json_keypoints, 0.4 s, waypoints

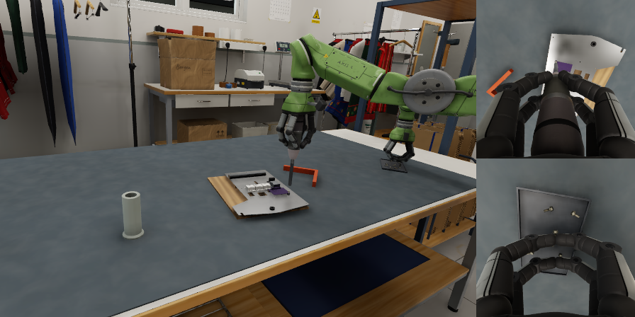R 564 -256 24, -3 3 -100, -67 -75 -1, 0, tips 18 -6 130, 18 7 130, -18 5 130, -18 -6 130. L 503 404 182, 0 0 -100, -2 100 0, 7, tips 20 10 144, 18 -12 144, -18 -13 144, -18 15 145. Base. Camera -129 989 404, 81 -50 -31, -51 -86 6
{"right": {"points": [567.0, -260.0, 143.8, 570.6, -248.5, 24.0, 557.2, -263.4, 23.9], "thumb": [18.3, -5.9, 130.2], "index": [18.4, 6.9, 130.3], "middle": [-18.4, 5.5, 130.2], "ring": [-18.4, -5.9, 130.3]}, "left": {"points": [503.2, 404.1, 302.0, 502.6, 417.2, 181.9, 503.1, 390.6, 182.0], "thumb": [20.1, 10.5, 144.0], "index": [18.4, -12.1, 144.2], "middle": [-18.4, -12.9, 144.4], "ring": [-18.4, 14.9, 144.9]}, "base": [0.0, 0.0, 0.000]}

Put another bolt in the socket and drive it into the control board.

{"right": {"points": [566.5, -255.0, 149.1, 569.8, -241.4, 29.5, 557.5, -257.1, 29.0], "thumb": [18.3, 2.1, 125.1], "index": [18.4, -7.2, 120.3], "middle": [-18.4, -8.5, 121.2], "ring": [-18.4, 8.1, 121.3]}, "left": {"points": [504.3, 400.2, 303.4, 503.8, 407.3, 183.2, 504.2, 387.3, 183.7], "thumb": [18.4, -4.4, 136.8], "index": [18.4, 12.4, 131.0], "middle": [-18.4, 11.9, 130.9], "ring": [-18.4, -11.1, 130.9]}, "base": [0.0, -0.2, 0.000]}
